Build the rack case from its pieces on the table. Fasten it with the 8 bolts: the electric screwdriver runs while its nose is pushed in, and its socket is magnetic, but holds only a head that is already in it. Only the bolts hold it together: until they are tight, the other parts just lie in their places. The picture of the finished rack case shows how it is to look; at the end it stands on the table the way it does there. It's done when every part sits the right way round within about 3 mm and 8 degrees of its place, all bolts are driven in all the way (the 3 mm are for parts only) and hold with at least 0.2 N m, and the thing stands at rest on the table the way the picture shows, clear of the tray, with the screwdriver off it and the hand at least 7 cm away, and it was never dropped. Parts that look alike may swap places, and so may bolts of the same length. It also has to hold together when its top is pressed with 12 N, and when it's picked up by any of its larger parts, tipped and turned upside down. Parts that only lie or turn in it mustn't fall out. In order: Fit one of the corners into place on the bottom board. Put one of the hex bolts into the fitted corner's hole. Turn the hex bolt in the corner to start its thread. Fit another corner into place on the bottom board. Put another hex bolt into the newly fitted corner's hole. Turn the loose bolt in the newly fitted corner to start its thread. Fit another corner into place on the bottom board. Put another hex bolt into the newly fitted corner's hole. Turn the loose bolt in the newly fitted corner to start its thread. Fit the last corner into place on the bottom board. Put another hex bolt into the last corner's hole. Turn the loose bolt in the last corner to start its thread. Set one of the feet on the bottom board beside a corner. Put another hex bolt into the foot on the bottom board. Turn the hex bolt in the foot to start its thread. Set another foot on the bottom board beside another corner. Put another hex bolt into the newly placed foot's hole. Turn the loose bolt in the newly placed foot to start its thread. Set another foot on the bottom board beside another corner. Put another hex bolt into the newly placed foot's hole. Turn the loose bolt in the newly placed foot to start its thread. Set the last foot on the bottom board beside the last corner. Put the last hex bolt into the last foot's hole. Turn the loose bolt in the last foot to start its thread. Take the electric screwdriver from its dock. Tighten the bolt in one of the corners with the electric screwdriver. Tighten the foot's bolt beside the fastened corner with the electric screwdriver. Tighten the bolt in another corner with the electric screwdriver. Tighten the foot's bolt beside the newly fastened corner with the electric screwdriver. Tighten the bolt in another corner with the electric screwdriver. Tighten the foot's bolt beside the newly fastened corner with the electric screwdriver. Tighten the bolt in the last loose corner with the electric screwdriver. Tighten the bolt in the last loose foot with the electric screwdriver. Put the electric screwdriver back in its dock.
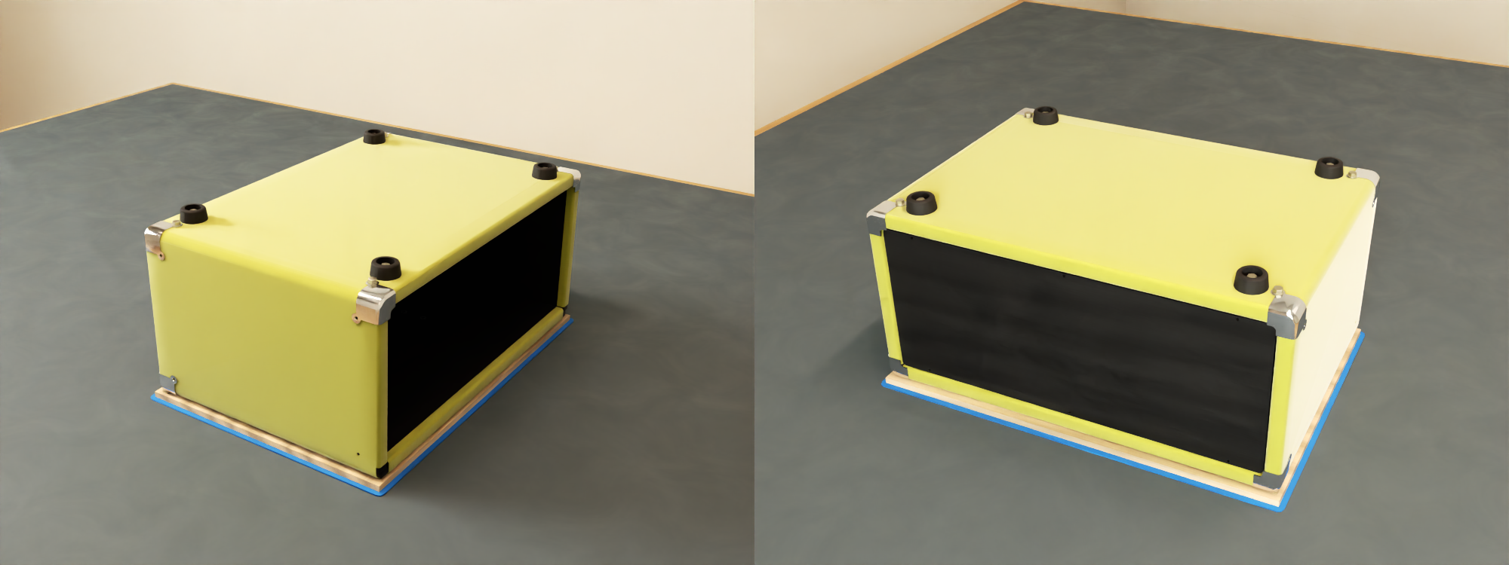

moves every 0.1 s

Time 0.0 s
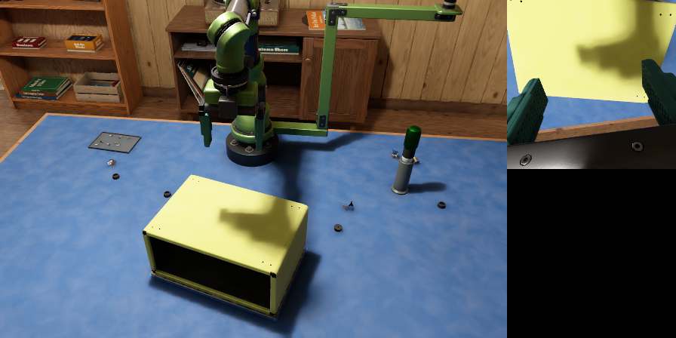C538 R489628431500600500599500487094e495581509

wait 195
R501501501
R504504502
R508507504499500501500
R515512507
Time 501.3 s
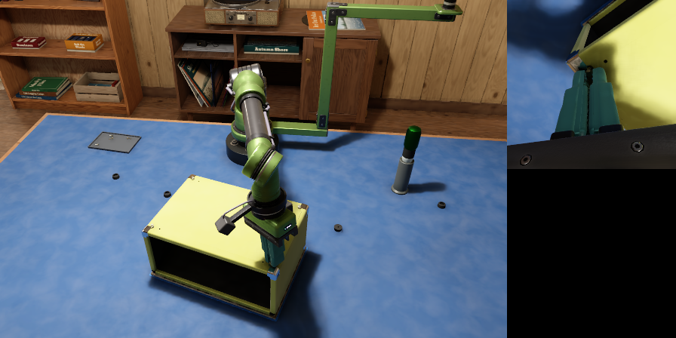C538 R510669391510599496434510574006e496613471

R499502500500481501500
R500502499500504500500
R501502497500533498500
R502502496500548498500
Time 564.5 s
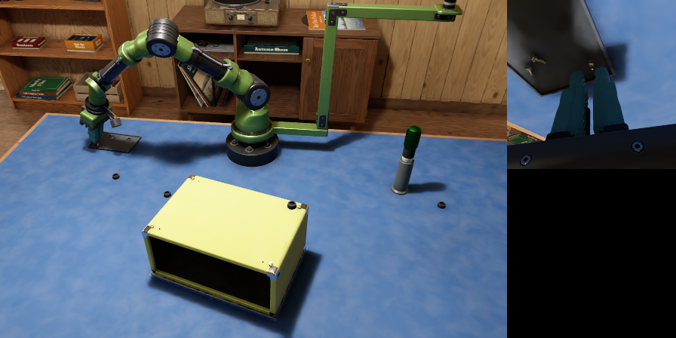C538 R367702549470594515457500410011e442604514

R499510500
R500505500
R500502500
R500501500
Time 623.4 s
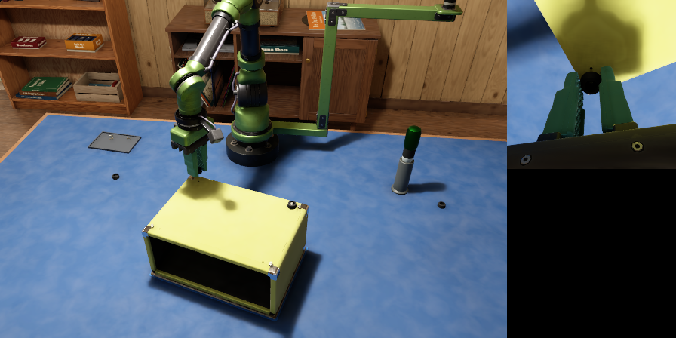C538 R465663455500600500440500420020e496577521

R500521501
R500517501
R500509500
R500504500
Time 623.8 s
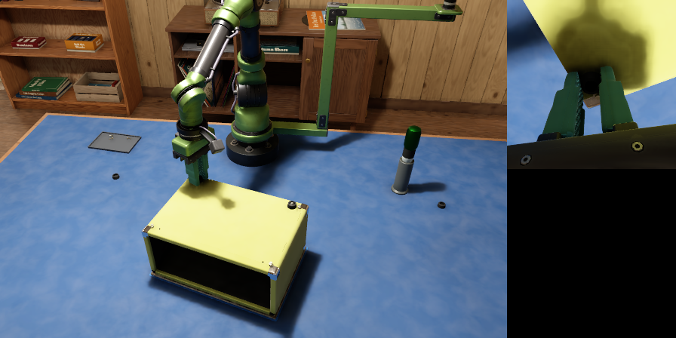C538 R465670455500600500440500420020e496578518

R500502499
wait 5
R500500500500500500514
R500500500500500500507
hold
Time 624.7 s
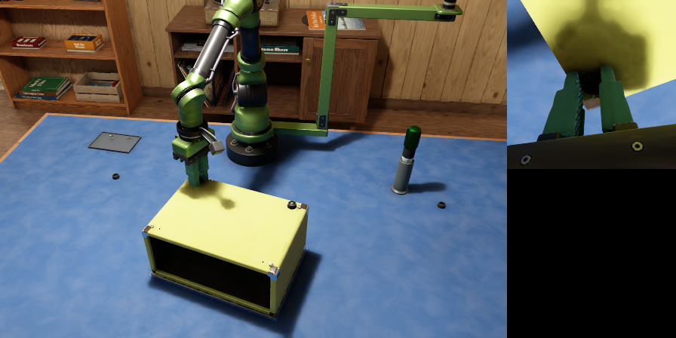C538 R465670455500600500440500420020e496578517

hold
hold
hold
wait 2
R500499500
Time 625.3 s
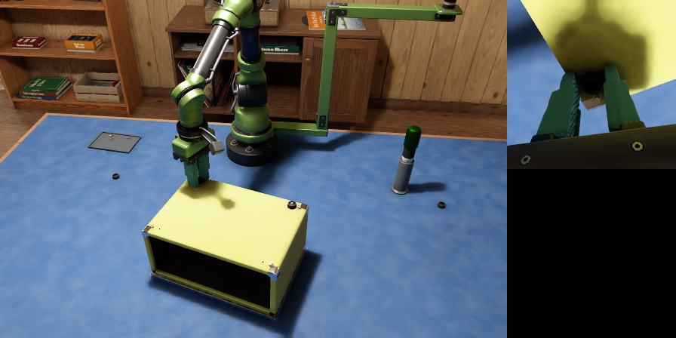C538 R465670455500600500440500420027e496578517

R500497500
R500494500
R500492500
R500490501
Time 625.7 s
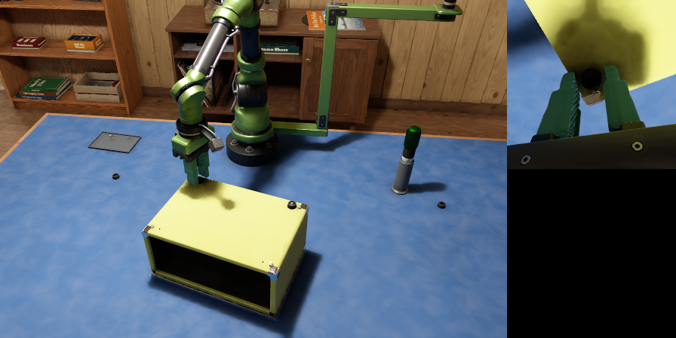C538 R465668455500600500440500420027e496578518

R499488502
R497487503
R497487504
R497490504
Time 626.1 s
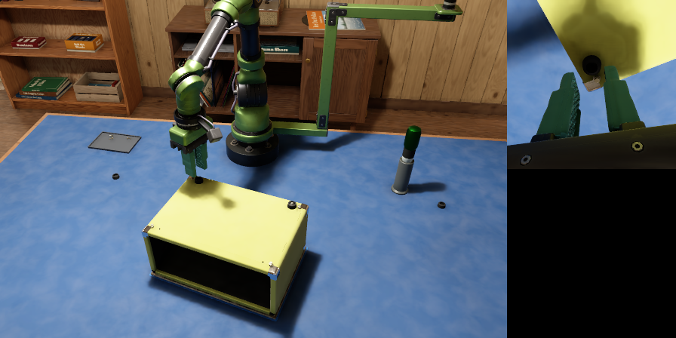C538 R464662456500600499440500420027e495577522

R499495502
hold
R500500500
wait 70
R499498500
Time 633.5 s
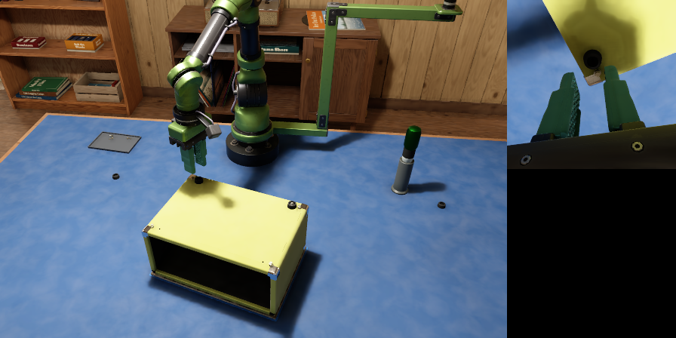C538 R464661456500600500440500420027e495577523

R496494501499501501500
R489489503498502502500
R482485506497504503500
R473480511496506505500
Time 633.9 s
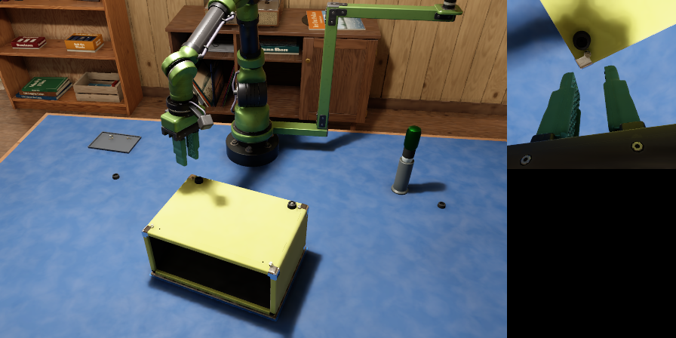C538 R458656459496600496436495423027e495576526

R466477516495508506473
R461475520494509506500
R458475523493510506500
R458477525494511506500
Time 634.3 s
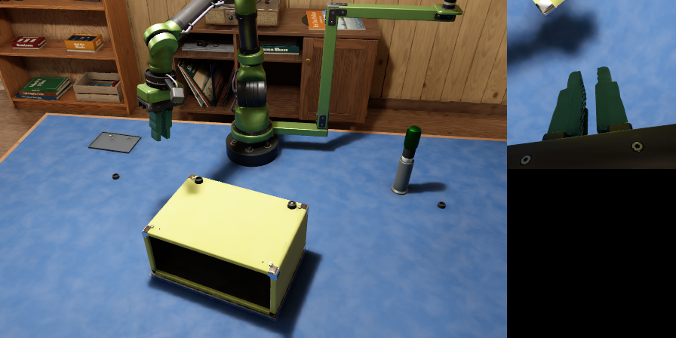C538 R441645468486598488427482434007e493575536

R459479528494511506500
R460482532494511505500
R460486535495512503500
R461490537496512502500
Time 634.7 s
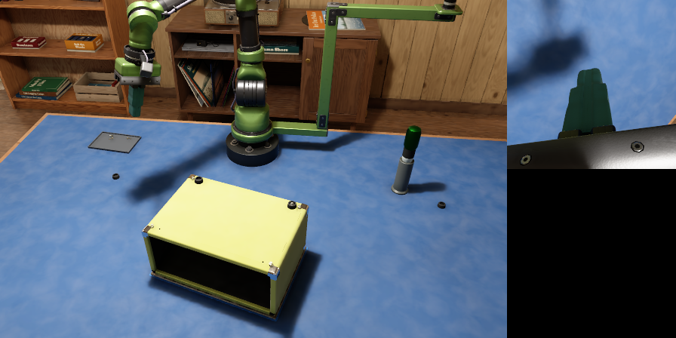C538 R424638483478596483418472450000e493576545

R462493539496512502500
R463497541496512502500
R464502542497512501500
R467507542498512499500
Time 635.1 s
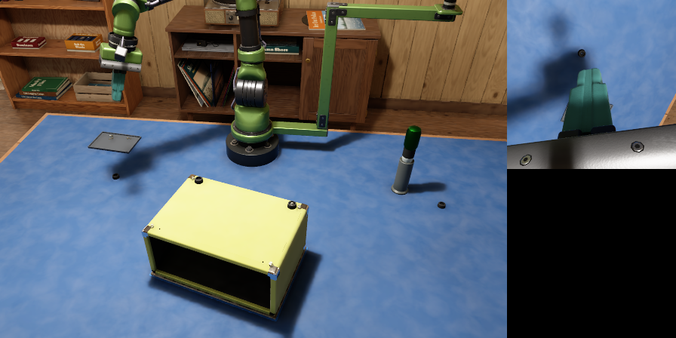C538 R409637501473595483411469467000e493576546

R469511543498511499500
R471517544498511498500
R473523543499511497500
R477527541500510497500
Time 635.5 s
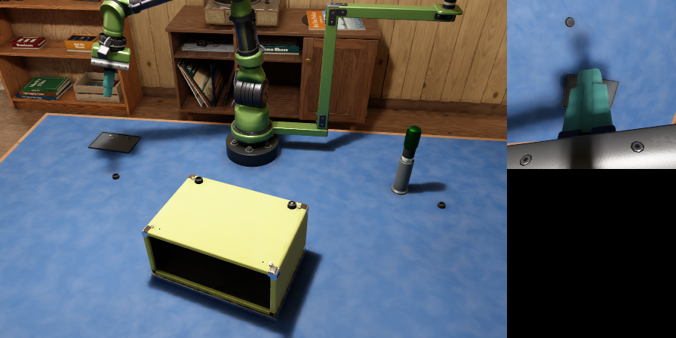C538 R397646520475596485406472482000e489576534

R481529539500510497500
R484533538501510496500
R487536537501509495500
R490539536502508495500
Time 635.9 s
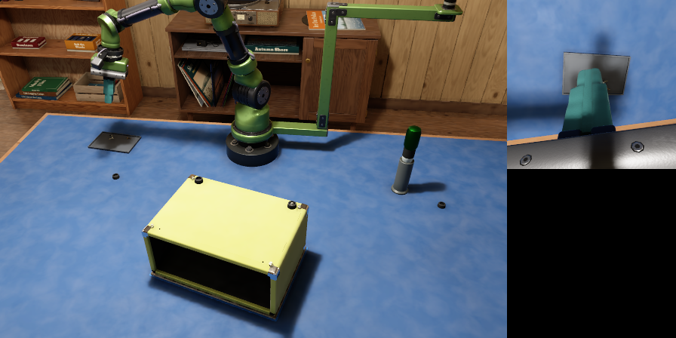C538 R391661537480597488402479496000e475581520

R493540535502508494500
R495542533503507493500
R497544531503507493500
R501545528503506493500
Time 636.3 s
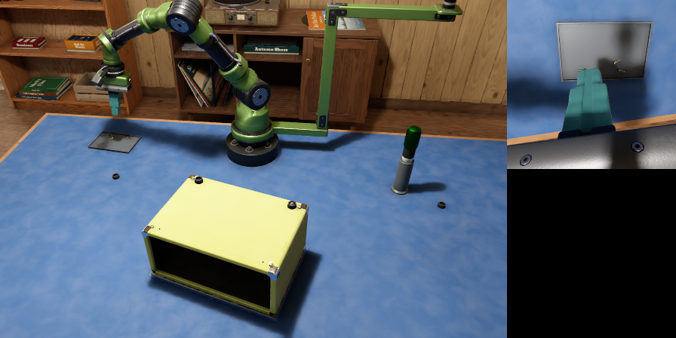C538 R389680551489599494401490506000e458589517

R503544526504505493500
R504540523504505494500
R505536519503504495500
R503528513503502496500e481521494
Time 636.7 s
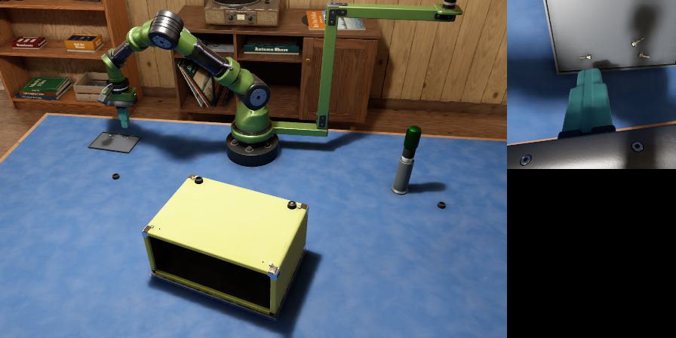C538 R392697560498600499401499512000e445599517

R502520507e486520490
R501512503501500499500
R500506502
hold
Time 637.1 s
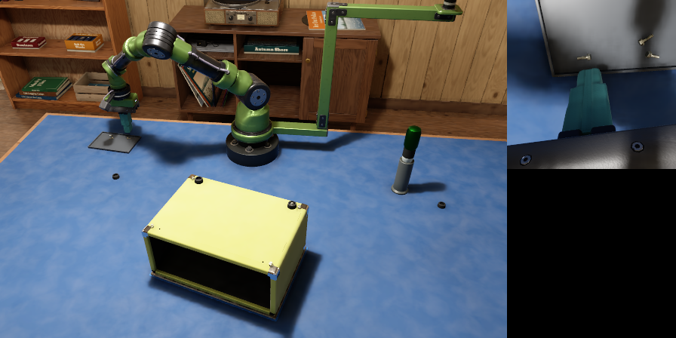C538 R392701562500600500401500512000e440605515

R500500500
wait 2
R500500500
R500501500
R500504500
R500507500
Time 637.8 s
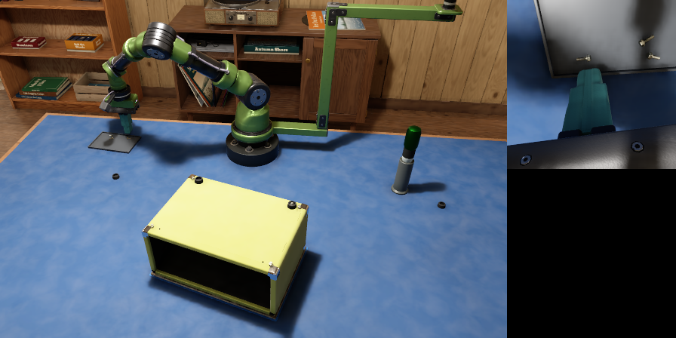C538 R392702562500600500401500512000e440605515

R499509500
R499509500
hold
hold
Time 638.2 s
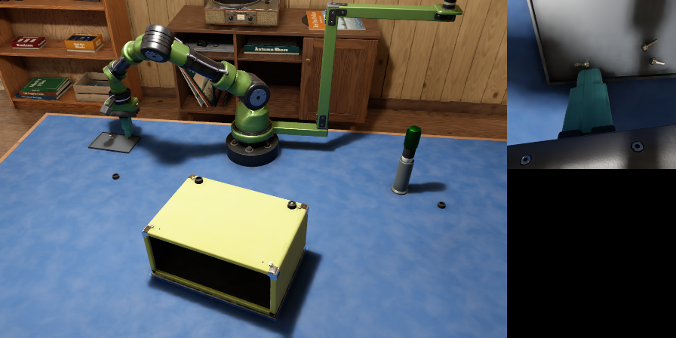C538 R392705562500600500401500512000e439607515

R500500498
R500500495
R500500494
R499500495
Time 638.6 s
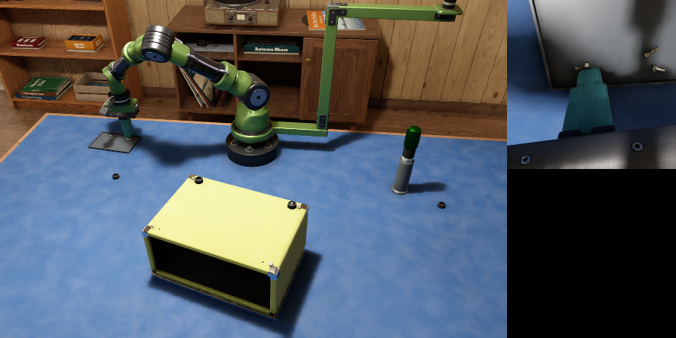C538 R392705560500600500401500512000e439607514

R499500495
R500499496
R500499498
R500500499
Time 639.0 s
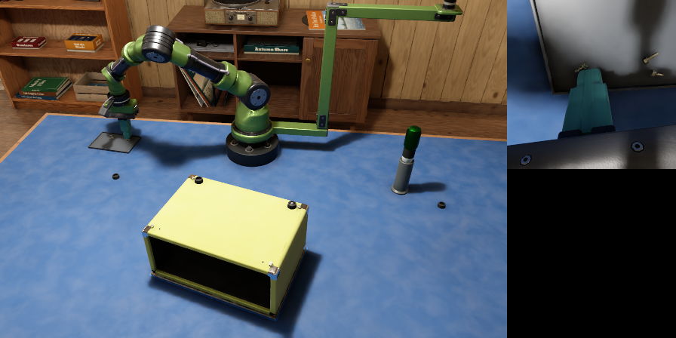C538 R391705558500600500401500512000e440607513

hold
hold
hold
hold
hold
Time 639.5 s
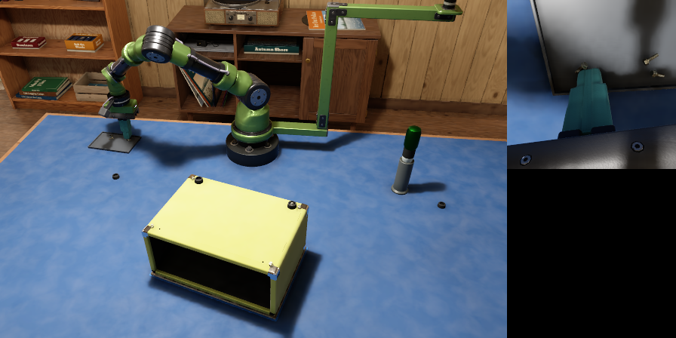C538 R391705558500600500401500512000e440607513

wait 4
R500499500
R500496501
R500492501500501500540
R500486499500500500540
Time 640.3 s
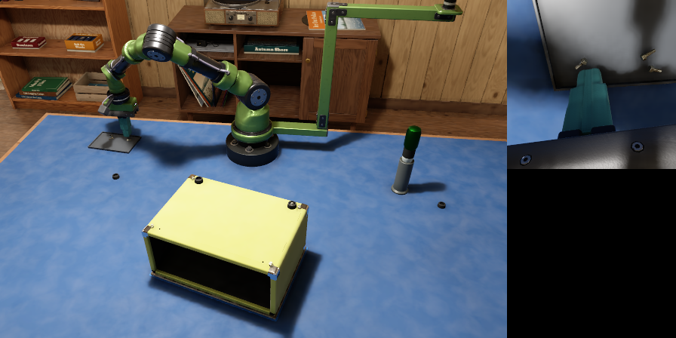C538 R391702559500600500401500513000e440606513

R500482497500500500540
R501480494500500500540
R501481493500500500540
R501488494500500500528
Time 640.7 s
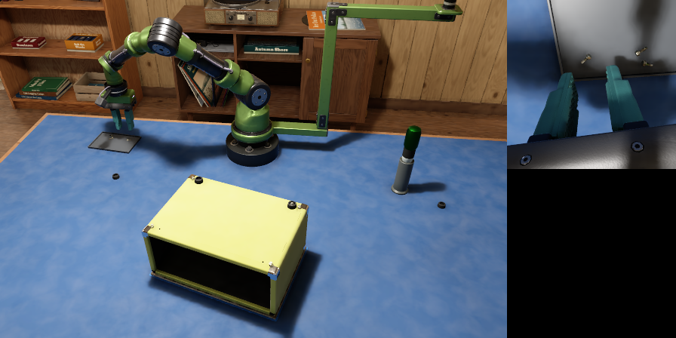C538 R392694556500600500401500513038e445602512

R500494496
R500500497
R500502498
hold
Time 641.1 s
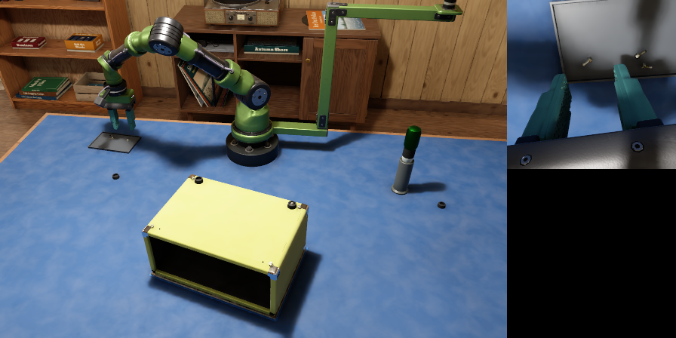C538 R392694555500600500401500513044e446601511

R500501500
hold
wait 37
R500500500500501499500
R501500500501505498500
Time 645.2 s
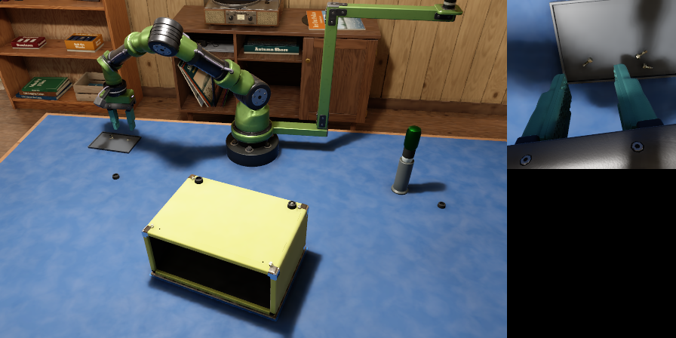C538 R392694555501600500401501514044e445601511

R501500500502512497467
R500501499504522494500
R500502499507531491500
R501502499510538490500
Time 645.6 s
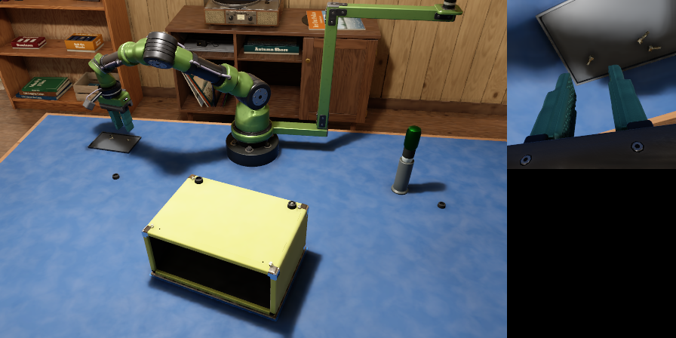C538 R392695555512599506414508550027e442608507

R502502500513540491500
R502504499514538492500
R502506499512531494500
R502508500508520496500
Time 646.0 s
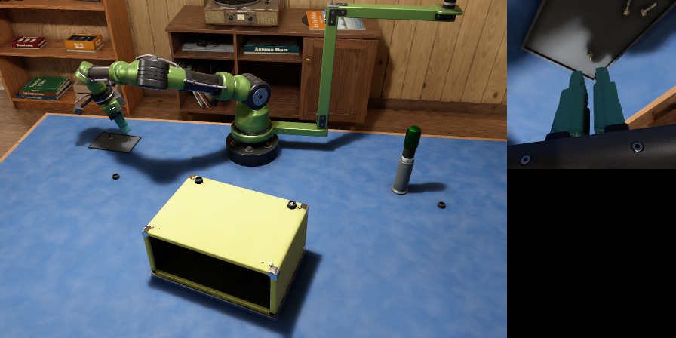C538 R393696554528595514450502587011e437621501

R502508501505510498500
R501506500502504499500
R500503500
hold
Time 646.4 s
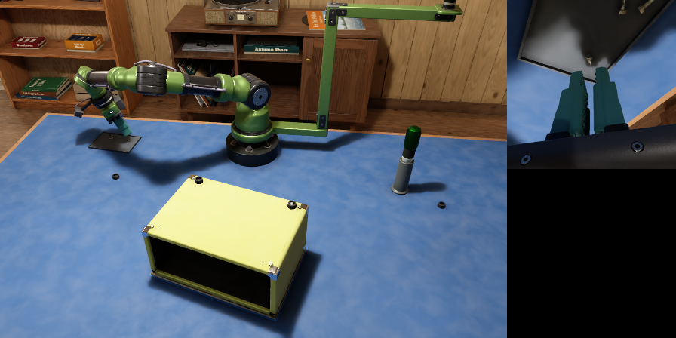C538 R393698555531594515456500590011e435625500

hold
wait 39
R500502500
R501509500500501500500
R502515500500502500500
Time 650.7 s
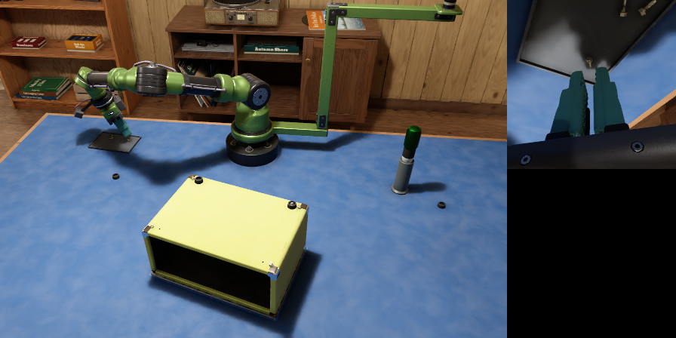C538 R393700555531594515456500590011e435626500

R503514500
R502509501
R501505501
hold
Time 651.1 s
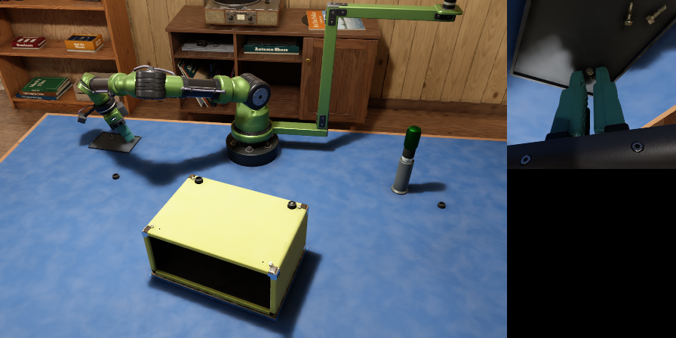C538 R394704555531594515457500590011e434628500

hold
R500500500500500500496
hold
hold
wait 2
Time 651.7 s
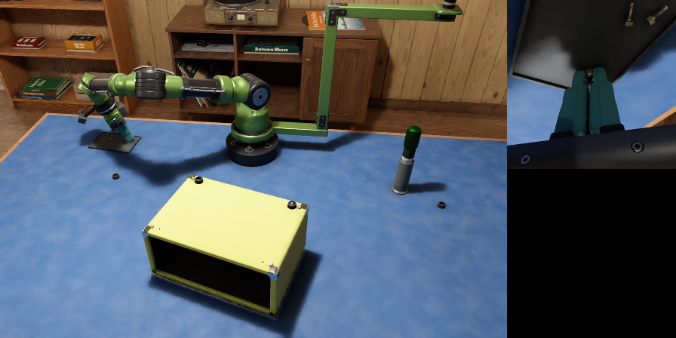C538 R394705555531594515457500590006e434628500

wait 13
R500499500
R500497499500499500500
R502493496498496498500
R505488492496491496500
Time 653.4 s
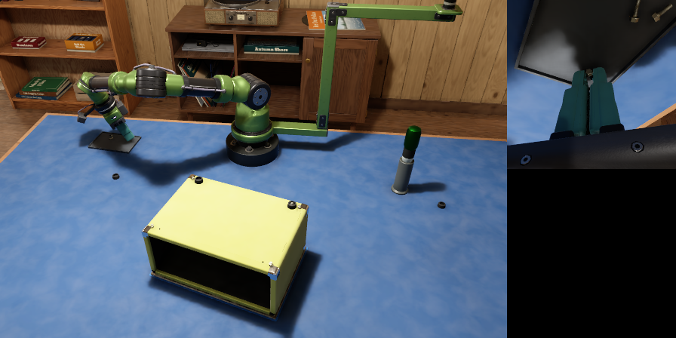C538 R395702554532594514453503588006e435627500

R509486484491482492500e506485501
R514487475486473488500
R517492469482466486500
R519498465479462486500
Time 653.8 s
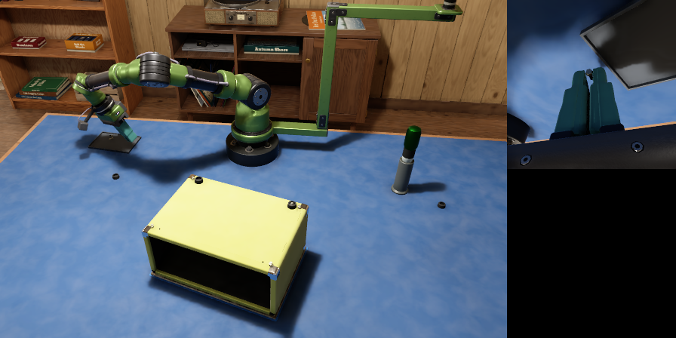C538 R401698542543590509424531557006e438619501

R520502462477461486500
R519503459476460487500
R518503457475460489500
R518501457474461490500
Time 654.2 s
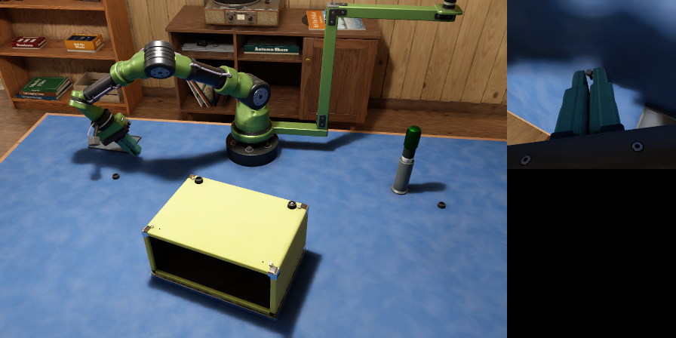C538 R409699524554584507417554490006e442612502

R518500458474461490500
R518499459474461491500
R517498459473461492500
R517496458472461493500
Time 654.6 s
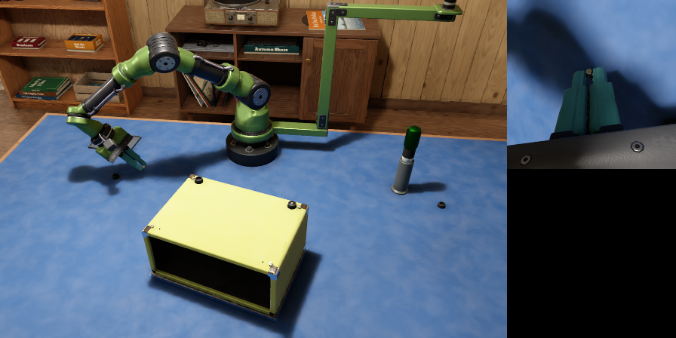C538 R415699508560580508443548433006e444608503

R516494457472461494500
R516492457472461495500
R517490458472461496500
R517487459472461496500
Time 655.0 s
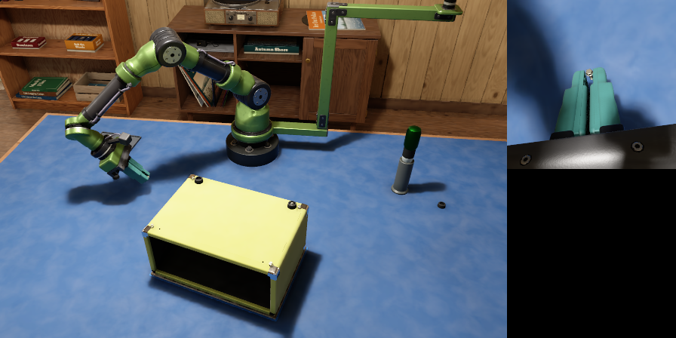C538 R423695487560579510505509401006e447604503

R516485459472461497500
R517483459472462497500
R517481461472461498500
R517479462472461499500
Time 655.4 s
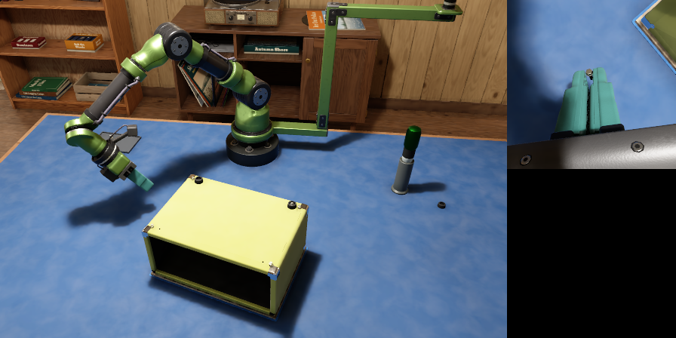C538 R430687469556582511559469426006e451601503

R518476462472461500500
R519474462472460501500
R520471462473460502500
R520469463473460502500
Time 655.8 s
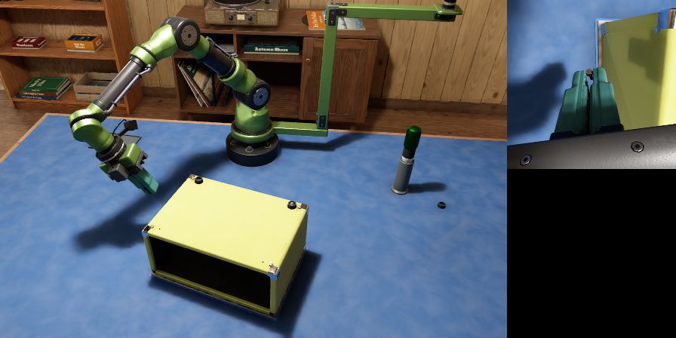C538 R438675452548587507587453489006e456597504

R521470464473460503500
R521472466474460505500
R522478468474461506500
R523485470475461506500
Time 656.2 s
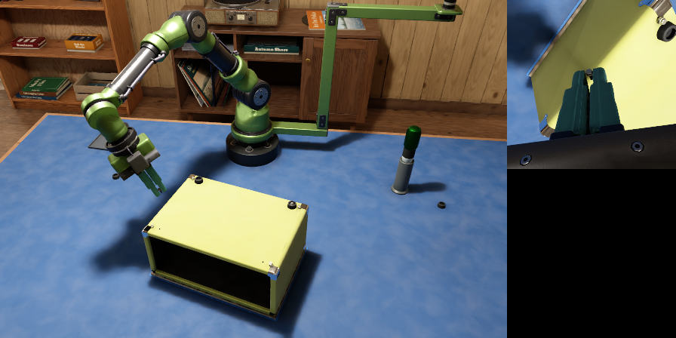C538 R447664438539592498576469557006e461593505

R523493473477463507500
R521501476479467508500
R516508482483474506500
R510512489489483504500
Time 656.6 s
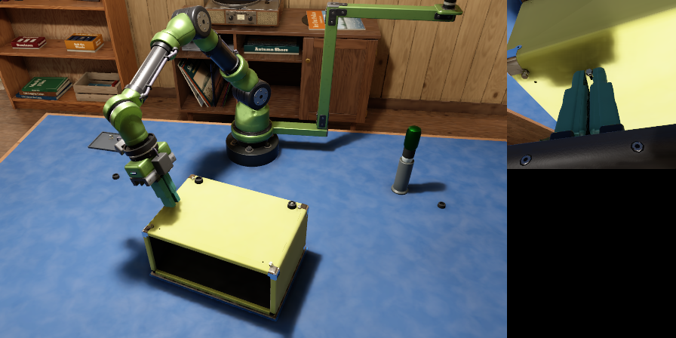C538 R455665428532594489543496590006e463591505

R505511495494492502500
R503508498498497501500
R500504499
R500502499500500500500
